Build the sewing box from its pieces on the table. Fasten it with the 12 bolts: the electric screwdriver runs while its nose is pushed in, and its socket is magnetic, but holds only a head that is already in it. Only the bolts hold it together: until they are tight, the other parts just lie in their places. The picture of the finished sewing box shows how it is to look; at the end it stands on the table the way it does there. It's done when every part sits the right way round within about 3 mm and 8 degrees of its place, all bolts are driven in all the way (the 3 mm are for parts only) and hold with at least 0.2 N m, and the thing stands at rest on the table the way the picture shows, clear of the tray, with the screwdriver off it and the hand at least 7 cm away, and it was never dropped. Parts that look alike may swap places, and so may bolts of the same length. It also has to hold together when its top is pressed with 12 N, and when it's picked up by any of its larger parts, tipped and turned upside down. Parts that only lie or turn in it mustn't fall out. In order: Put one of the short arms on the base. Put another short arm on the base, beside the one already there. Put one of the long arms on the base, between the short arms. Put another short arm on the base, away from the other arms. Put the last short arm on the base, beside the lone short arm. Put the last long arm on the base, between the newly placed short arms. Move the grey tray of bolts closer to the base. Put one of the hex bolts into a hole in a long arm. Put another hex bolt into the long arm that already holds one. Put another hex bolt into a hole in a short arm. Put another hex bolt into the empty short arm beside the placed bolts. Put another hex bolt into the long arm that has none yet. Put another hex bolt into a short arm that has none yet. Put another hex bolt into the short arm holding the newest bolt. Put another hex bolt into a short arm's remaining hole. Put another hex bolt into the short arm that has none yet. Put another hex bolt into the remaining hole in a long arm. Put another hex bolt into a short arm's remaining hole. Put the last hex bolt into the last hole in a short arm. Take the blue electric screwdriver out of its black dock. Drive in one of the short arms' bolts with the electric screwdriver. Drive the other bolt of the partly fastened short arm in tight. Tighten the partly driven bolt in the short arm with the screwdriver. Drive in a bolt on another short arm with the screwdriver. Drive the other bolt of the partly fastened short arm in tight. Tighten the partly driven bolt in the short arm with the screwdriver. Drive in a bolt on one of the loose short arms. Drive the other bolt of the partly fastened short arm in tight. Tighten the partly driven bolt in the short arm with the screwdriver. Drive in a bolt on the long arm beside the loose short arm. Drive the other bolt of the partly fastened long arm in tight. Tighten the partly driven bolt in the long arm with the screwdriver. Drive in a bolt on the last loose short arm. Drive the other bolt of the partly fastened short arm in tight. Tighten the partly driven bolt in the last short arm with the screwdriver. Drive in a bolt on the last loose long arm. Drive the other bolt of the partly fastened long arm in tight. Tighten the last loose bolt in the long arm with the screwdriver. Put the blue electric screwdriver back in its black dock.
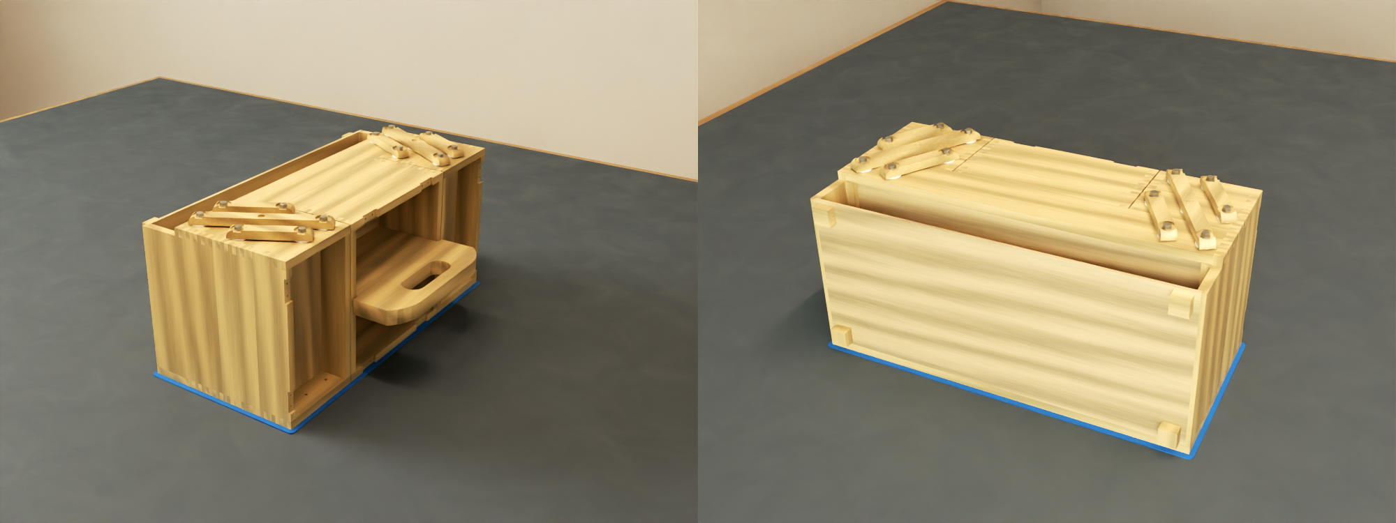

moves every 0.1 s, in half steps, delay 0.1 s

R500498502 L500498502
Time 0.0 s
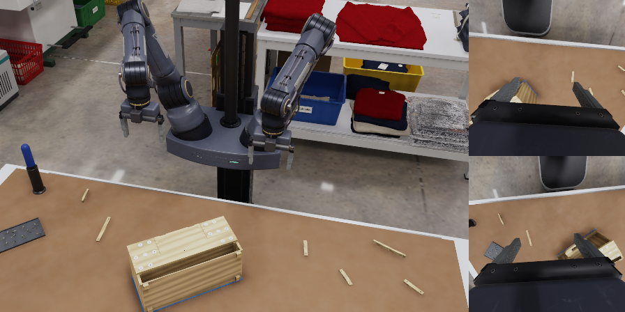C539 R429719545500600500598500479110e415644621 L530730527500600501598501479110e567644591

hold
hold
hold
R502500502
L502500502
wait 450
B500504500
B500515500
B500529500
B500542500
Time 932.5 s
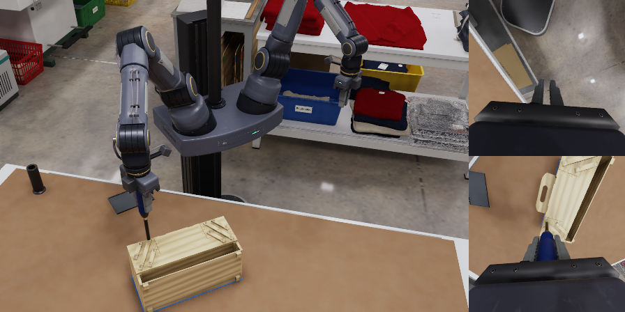C539 R440724472500600501578500437030e431637545 L602722607499600500567501574011e563622661

R497498504500406500500
R498500502500414500500
R500500502500448500500
R502498502500482500500
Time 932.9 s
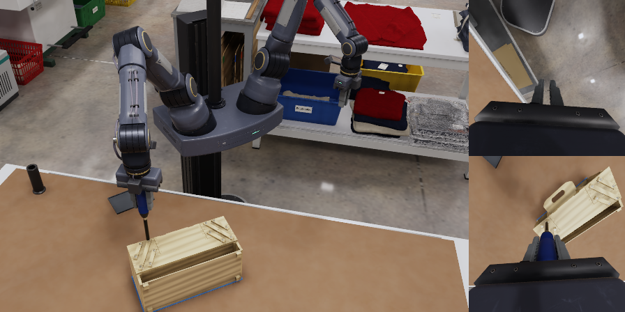C539 R439724472500600500599500489030e429638545 L602722607499600500567501574011e563622661

hold
hold
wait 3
R500496502
R500492502
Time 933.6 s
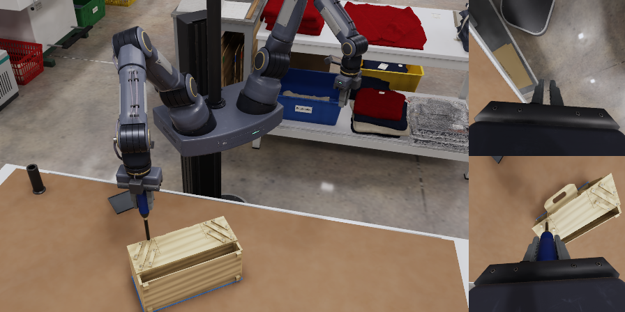C539 R440724472500600500600500491030e429638545 L602722607499600500567501574011e563622661

R500482500
R499476496
R499480494
R499488492
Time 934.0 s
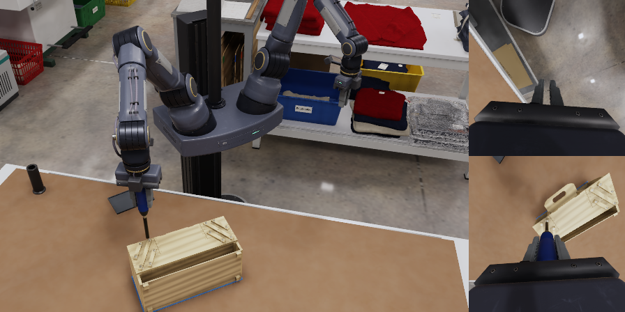C539 R439721471500600500600500490030e429638545 L602722607499600500567501574011e563622661

hold
hold
hold
hold
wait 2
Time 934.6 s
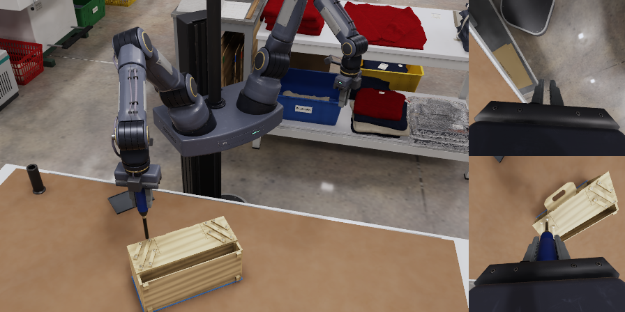C539 R439721470500600500600500490030e429638544 L602722607499600500567501574011e563622661

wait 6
R500496502500500498500
R496498501501500494500
R490500500504500491500
R480500498507500483500
R476502498510500477500
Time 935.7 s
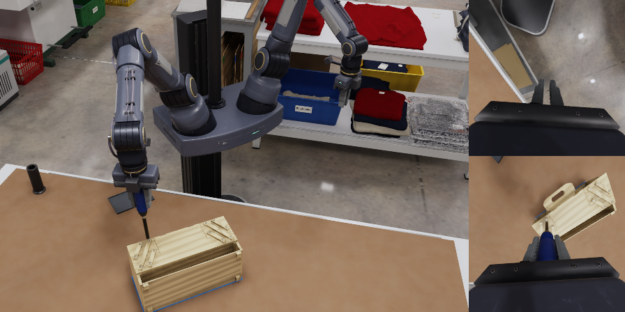C539 R438721470505600502599495490030e427640543 L602722607499600500567501574011e563622661

R476506500510500479500
R484508501507500485500
R491510502
R498508502500500498500
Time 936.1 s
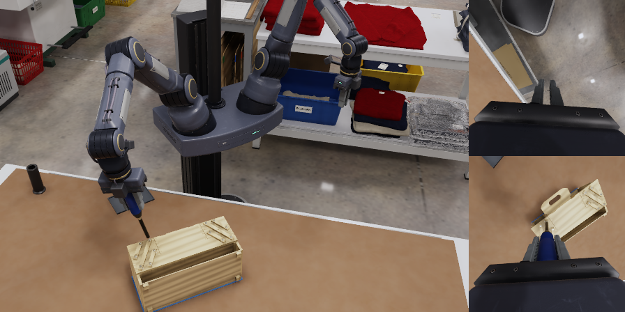C539 R434723469518598508598483490030e424644540 L602722607499600500567501574011e563622661

R502506502
hold
hold
hold
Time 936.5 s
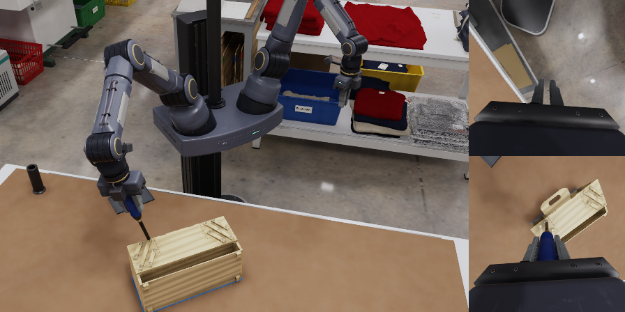C539 R434724469519598509598482490030e423645539 L602722607499600500567501574011e563622661

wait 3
R501500504
hold
R499500504
R499500504
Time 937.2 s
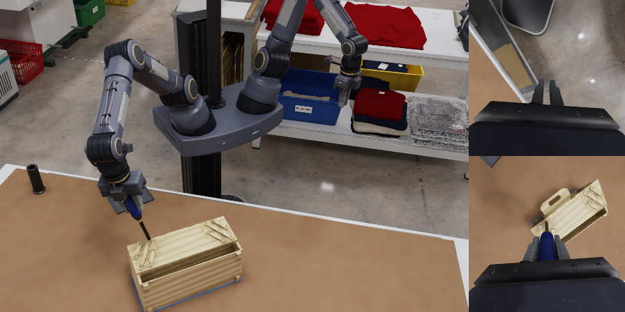C539 R434725469519598509598482490030e423645540 L602722607499600500567501574011e563622661

R501500504500500502500
R503498505
R505498505497500506500
R509496508496500509500
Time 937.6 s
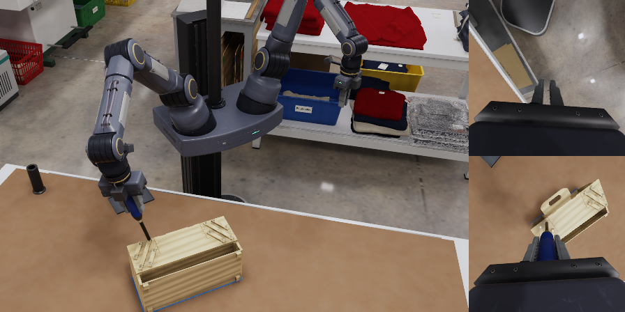C539 R434725470518598508598483490030e424644540 L602722607499600500567501574011e563622661

R513496508495500515500
R515496509493500515500
R514498511493500515500
R513498508494500513500
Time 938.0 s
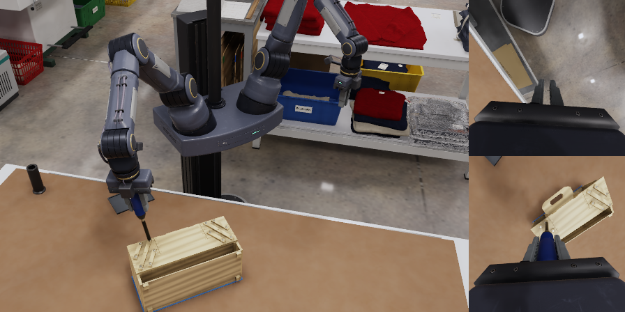C539 R437725471508600504599492490030e427640543 L602722607499600500567501574011e563622661

R511498508494500511500
R507498505496492509500
R503500505497458506500
R500500502500420502500
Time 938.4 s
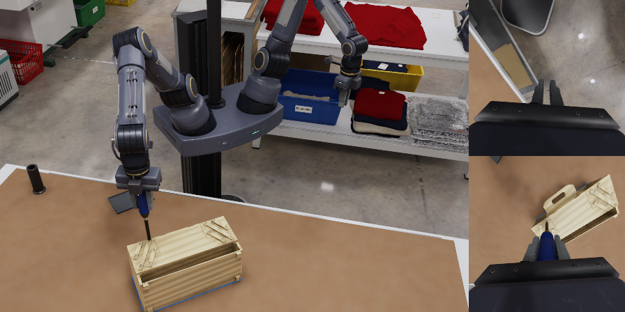C539 R440724472501600501600499496030e429638545 L602722607499600500567501574011e563622661

R498500502500400500500
R498500502500410500500
R497498504500482502500
R501496504500558502500
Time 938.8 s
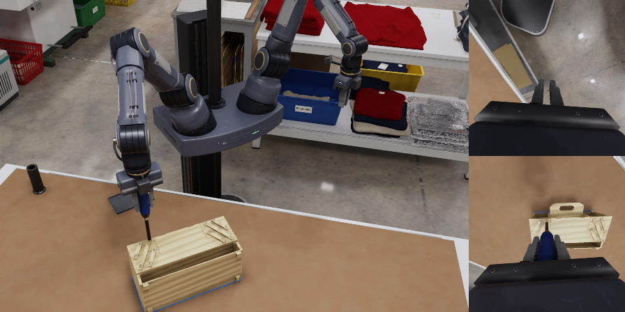C539 R439725472500600501584500555030e427639544 L602722607499600500567501574011e563622661

R501496504500596500500
R500496502500604500500
R500496502500604500500e508498499
R502496502500606500500
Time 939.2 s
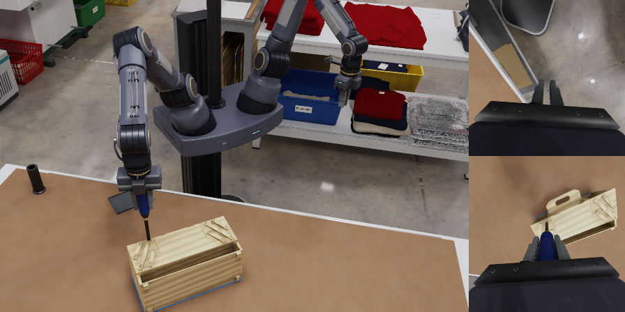C539 R440725472500600500599500489030e430638545 L602722607499600500567501574011e563622661

R500498502500604500500
R502498502500590500500
R502498502500520500500
R500498502500442500500
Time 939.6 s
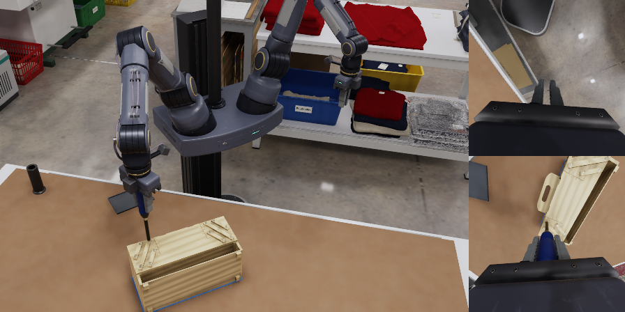C539 R440725472500600500572500431030e432637544 L602722607499600500567501574011e563622661

R497498504500402500500
R499498504500402500500
R499498504500440500500
hold
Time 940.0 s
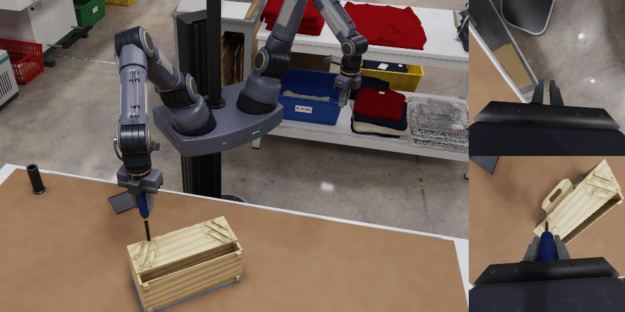C539 R440725472500600500599500487030e430637545 L602722607499600500567501574011e563622661

hold
hold
hold
hold
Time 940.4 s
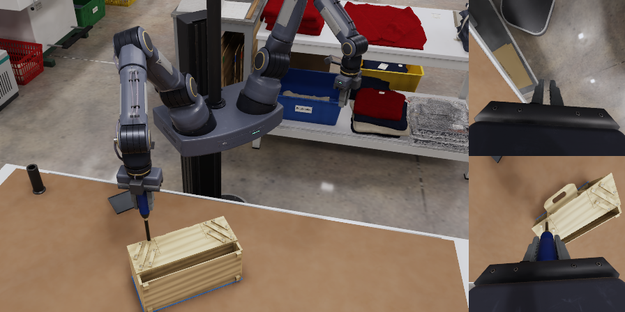C539 R440725472500600500600500490030e429638545 L602722607499600500567501574011e563622661

R499500504
R497500504
hold
R495500503
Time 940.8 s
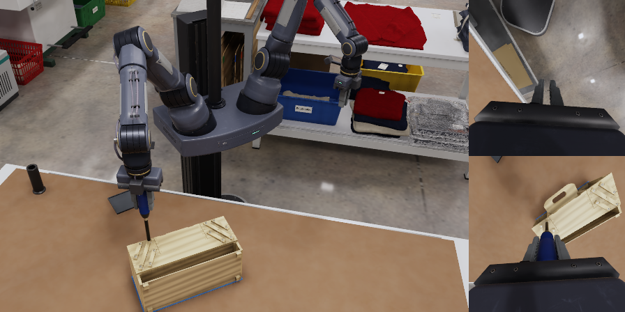C539 R440725472500600500600500490030e429637545 L602722607499600500567501574011e563622661

hold
hold
hold
hold
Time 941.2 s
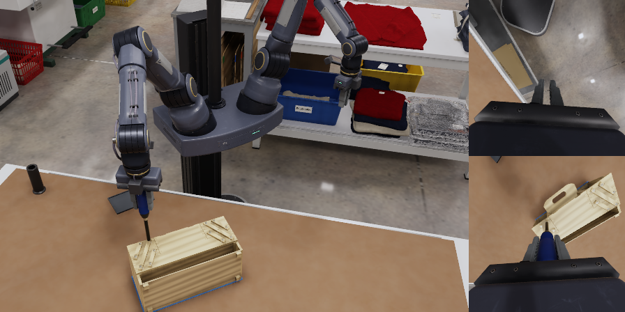C539 R439725472501600500600499490030e429637545 L602722607499600500567501574011e563622661

hold
hold
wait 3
R500504502
R502506502
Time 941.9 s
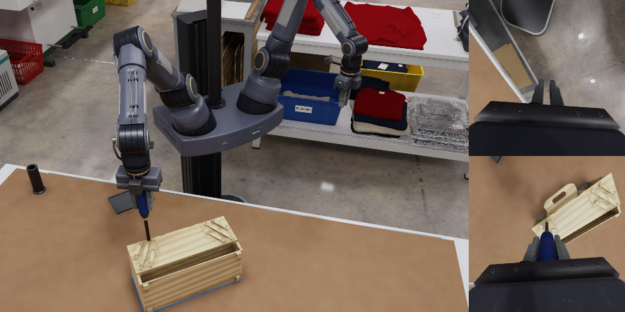C539 R439725472501600500600499490030e429637545 L602722607499600500567501574011e563622661

R502508502
R502508502
R500508502
hold
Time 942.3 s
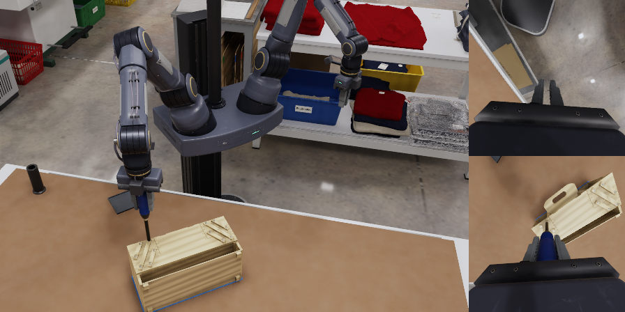C539 R440726472500600500600500490030e429638544 L602722607499600500567501574011e563622661

hold
hold
hold
R500506502
